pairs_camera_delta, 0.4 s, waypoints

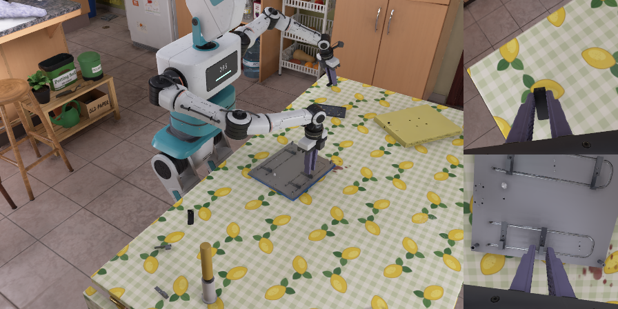R 310 57 1722, 3 78 63, 69 -47 55, 20. L 540 -392 2316, 33 63 70, 47 53 -70, 21. Base. Camera 1153, -2 -79 -61

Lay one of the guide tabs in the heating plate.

R: position x=-62 y=-37 z=-35 rotation rx=+15.1 ry=+3.7 rz=-11.4 grip=+3 | L: position x=-30 y=+22 z=-68 rotation rx=-2.7 ry=+2.0 rz=+7.3 grip=-21 | base forward=+0 left=+0 turn_left=+0.0
